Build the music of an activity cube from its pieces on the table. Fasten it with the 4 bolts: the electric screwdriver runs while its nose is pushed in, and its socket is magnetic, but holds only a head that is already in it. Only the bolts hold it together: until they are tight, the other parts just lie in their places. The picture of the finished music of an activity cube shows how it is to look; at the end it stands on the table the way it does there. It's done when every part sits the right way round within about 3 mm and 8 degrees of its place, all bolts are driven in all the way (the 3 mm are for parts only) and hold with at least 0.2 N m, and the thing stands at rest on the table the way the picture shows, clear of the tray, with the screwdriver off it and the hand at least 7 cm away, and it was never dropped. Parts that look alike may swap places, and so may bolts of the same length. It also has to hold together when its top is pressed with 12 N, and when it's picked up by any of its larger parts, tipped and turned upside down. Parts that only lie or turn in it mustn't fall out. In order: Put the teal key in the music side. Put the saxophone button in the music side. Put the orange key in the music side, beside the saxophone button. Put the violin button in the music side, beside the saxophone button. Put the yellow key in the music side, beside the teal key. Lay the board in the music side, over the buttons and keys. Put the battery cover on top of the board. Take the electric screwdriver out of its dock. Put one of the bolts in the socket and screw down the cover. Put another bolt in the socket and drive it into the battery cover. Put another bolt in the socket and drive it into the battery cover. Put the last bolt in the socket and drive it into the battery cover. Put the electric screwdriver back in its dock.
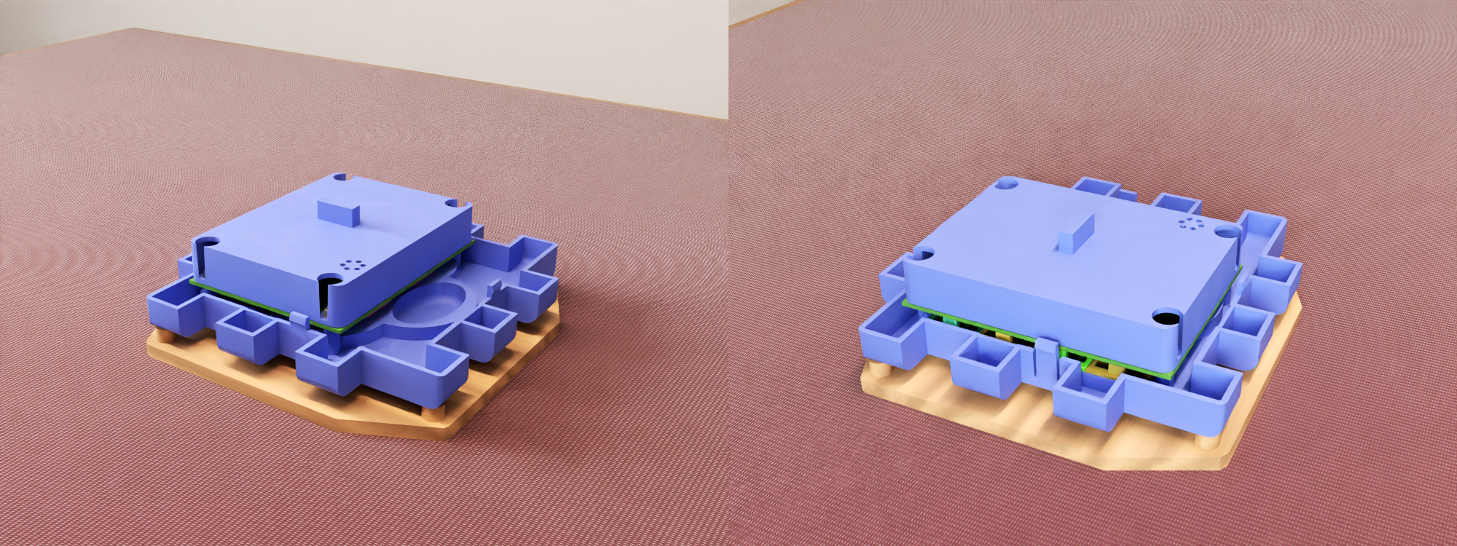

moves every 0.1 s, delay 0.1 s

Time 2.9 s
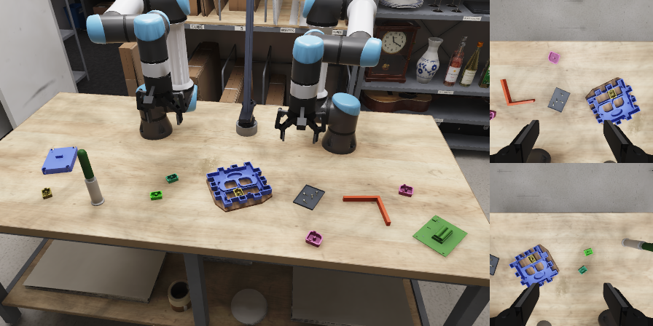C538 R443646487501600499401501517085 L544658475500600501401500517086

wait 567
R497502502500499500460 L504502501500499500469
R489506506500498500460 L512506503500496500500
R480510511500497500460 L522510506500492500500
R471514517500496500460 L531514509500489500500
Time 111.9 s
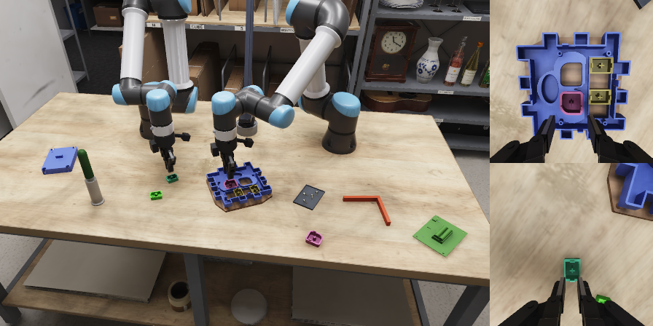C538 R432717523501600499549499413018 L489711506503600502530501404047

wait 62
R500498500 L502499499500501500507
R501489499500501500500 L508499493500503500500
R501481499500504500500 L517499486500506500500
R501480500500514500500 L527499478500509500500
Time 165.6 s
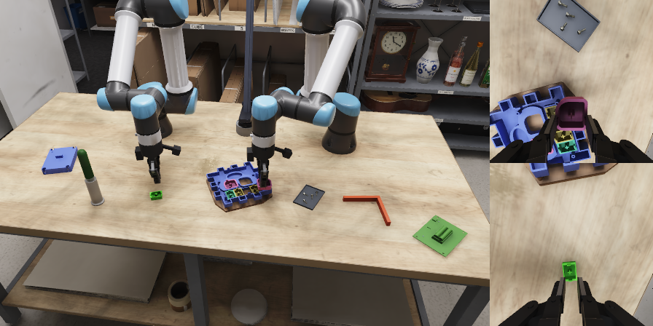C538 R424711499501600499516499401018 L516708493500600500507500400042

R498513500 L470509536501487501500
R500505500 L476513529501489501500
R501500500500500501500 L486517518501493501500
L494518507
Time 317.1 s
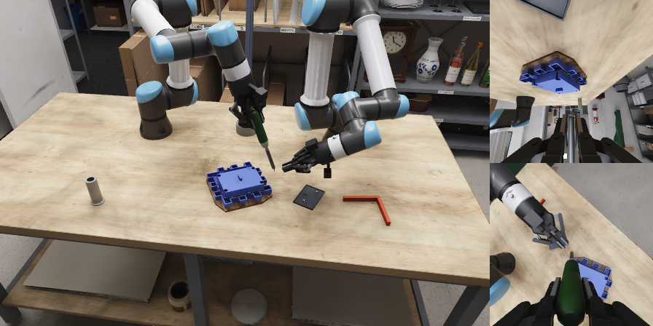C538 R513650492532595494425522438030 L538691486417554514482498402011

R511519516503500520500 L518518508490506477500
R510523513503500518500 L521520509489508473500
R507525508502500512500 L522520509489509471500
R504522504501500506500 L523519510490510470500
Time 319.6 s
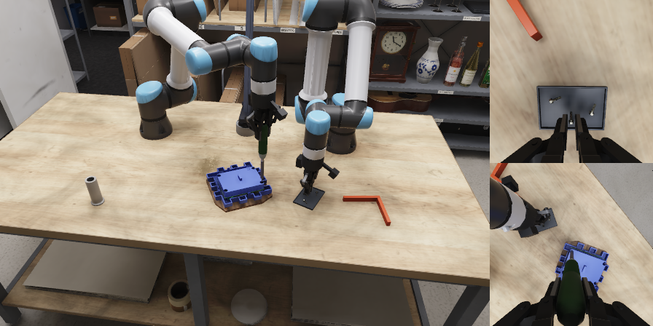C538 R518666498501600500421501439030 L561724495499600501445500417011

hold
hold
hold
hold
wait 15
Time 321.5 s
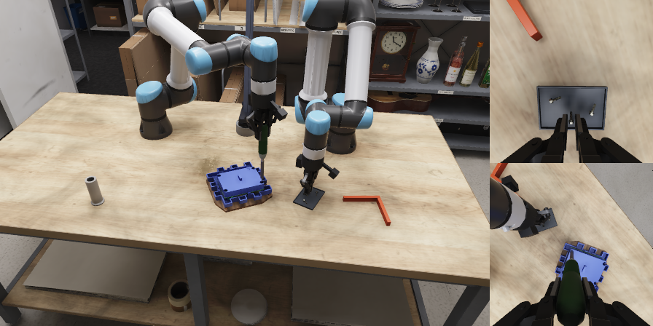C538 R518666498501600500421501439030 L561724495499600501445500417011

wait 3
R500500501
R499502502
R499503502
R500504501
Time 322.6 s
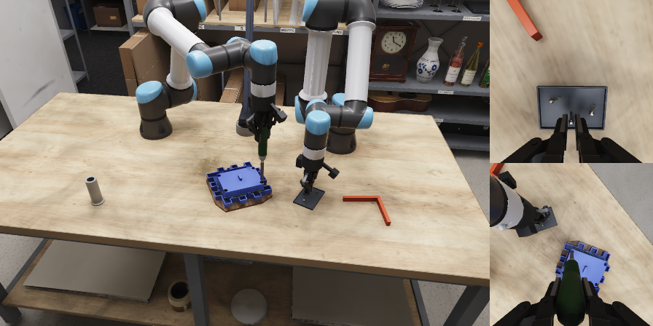C538 R518668499501600500421501439030 L561724495499600501445500417011

R500505500
R500505500
R500505500
R501504500
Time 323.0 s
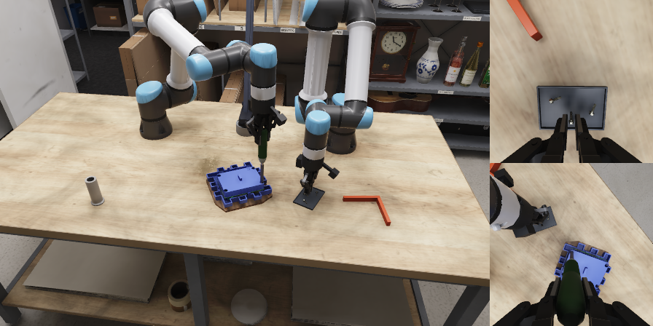C538 R518671499501600500421501439030 L561724495499600501445500417011

R500504500
R499504500
R499504499
R500504500
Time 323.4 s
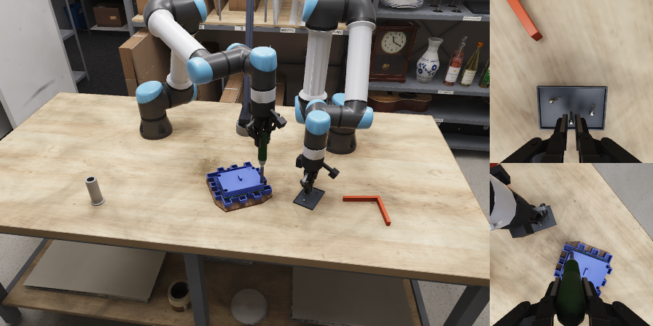C538 R518673499501600500421501439030 L561724495499600501445500417011

R500505500
R500504499
R499502499
R500499500
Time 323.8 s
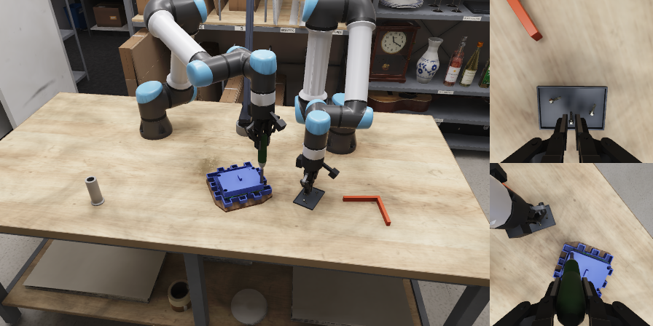C538 R518675498501600500421501439030 L561724495499600501445500417011

hold
hold
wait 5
R500501500
R500504500
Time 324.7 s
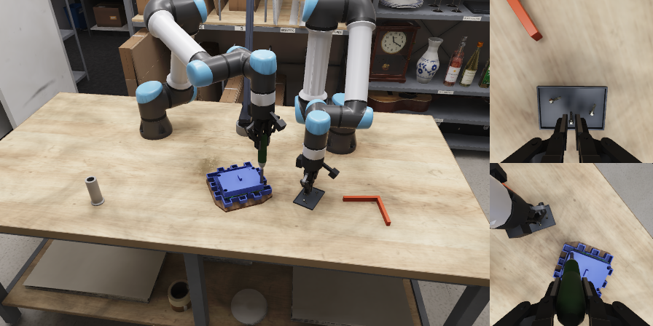C538 R518675499501600500421501439030 L561724495499600501445500417011

R500507500
hold
R500505500
hold
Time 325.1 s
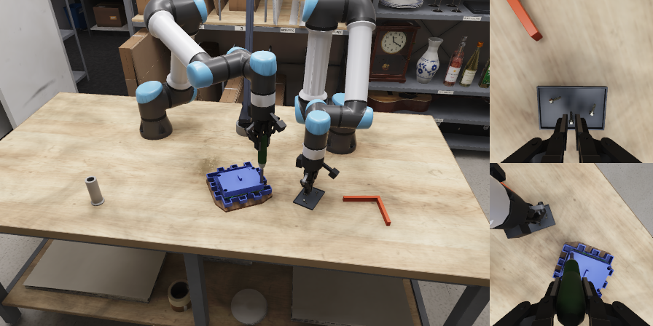C538 R518676498501600500421501439030 L561724495499600501445500417011

R500505500
R500506500
hold
hold
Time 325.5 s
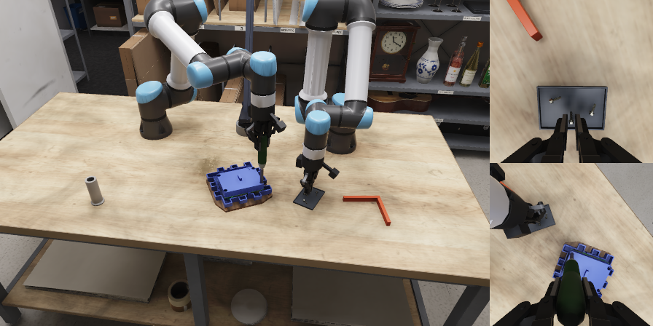C538 R518676498501600501421501439030 L561724495499600501445500417011

hold
hold
R500506500
hold
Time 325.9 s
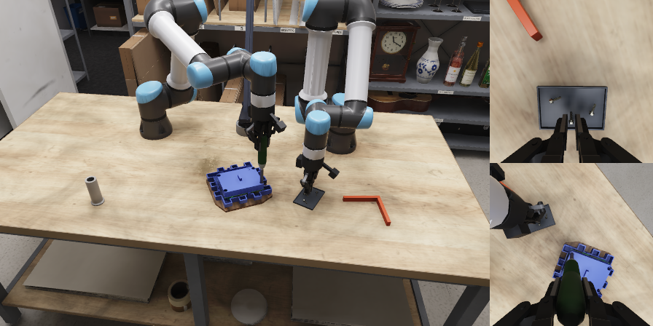C538 R518676498501600501421501439030 L561724495499600501445500417011

hold
R500506500
hold
hold
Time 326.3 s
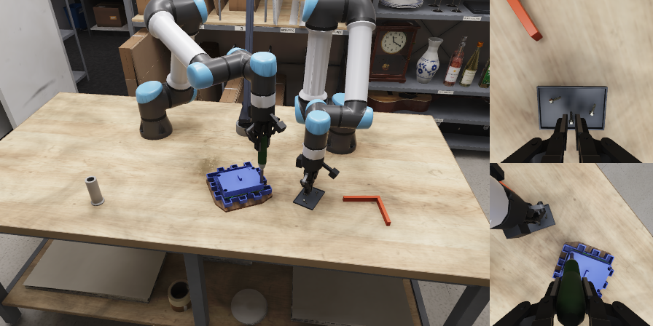C538 R518677498501600501421501439030 L561724495499600501445500417011

R500506501
hold
R500506500
hold
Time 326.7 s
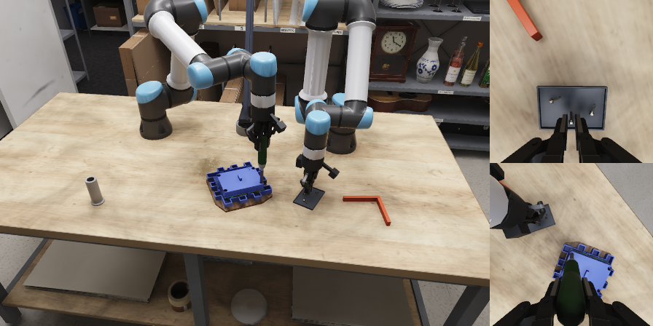C538 R518677499501600500421501439030 L561724495499600501445500417011

R500506500
hold
hold
R500506500
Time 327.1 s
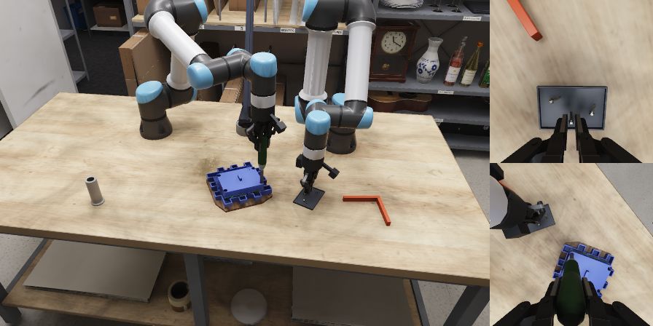C538 R518677498501600500421501439030 L561724495499600501445500417011

hold
R499506500
hold
R500506500
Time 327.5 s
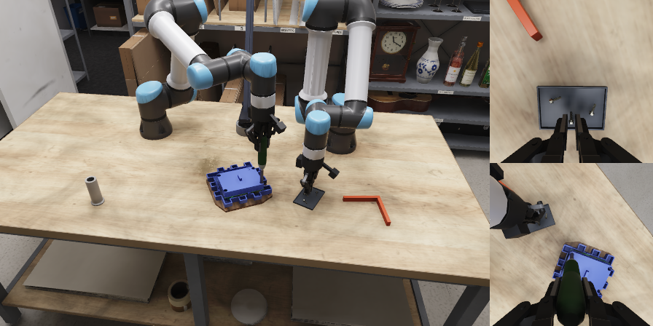C538 R518677498501600501421501439030 L561724495499600501445500417011

hold
R500506501
hold
R500506500
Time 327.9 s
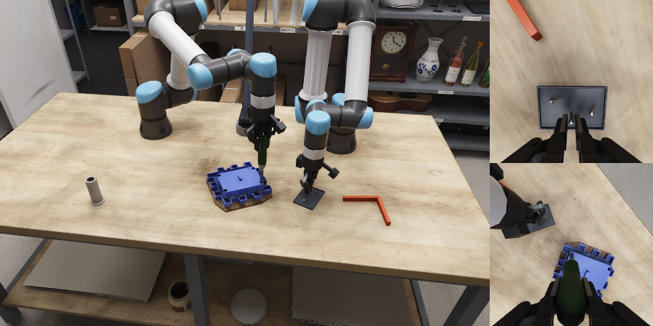C538 R518677499501600500421501439030 L561724495499600501445500417011

R500506500
hold
R500507500
hold
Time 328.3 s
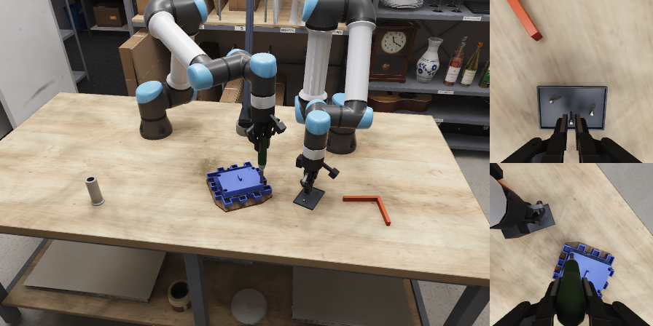C538 R518678498501600500421501439030 L561724495499600501445500417011

hold
hold
hold
hold
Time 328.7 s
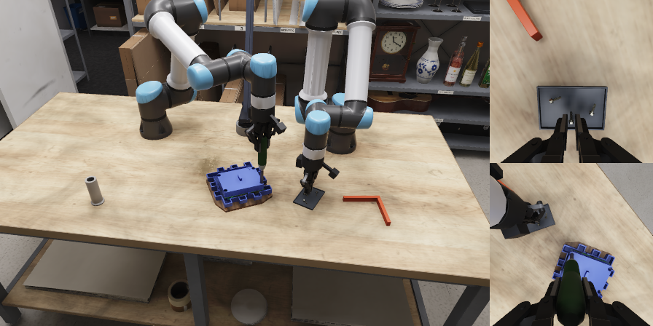C538 R518678498501600500421501438030 L561724495499600501445500417011

hold
R499504501
hold
hold
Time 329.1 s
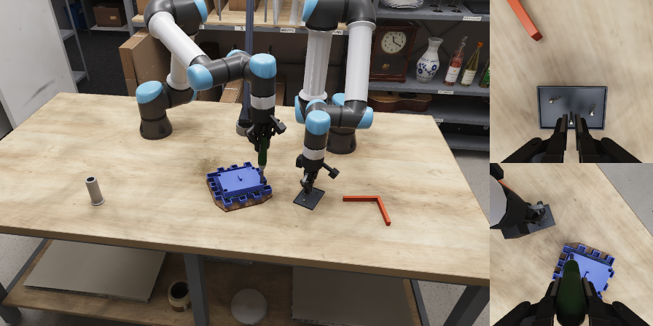C538 R518678498502600500421501439030 L561724495499600501445500417011

R499506501
hold
R500506501
hold
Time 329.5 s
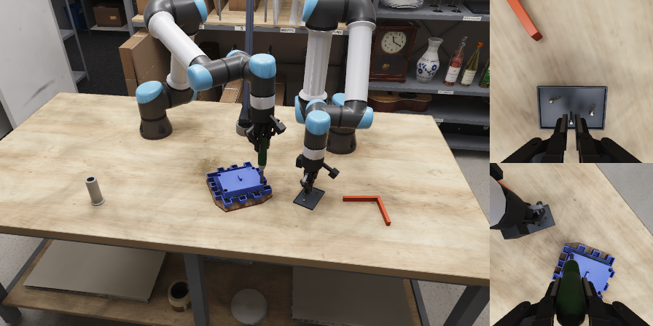C538 R518678498502600500421501439030 L561724495499600501445500417011

R499507501
hold
hold
hold
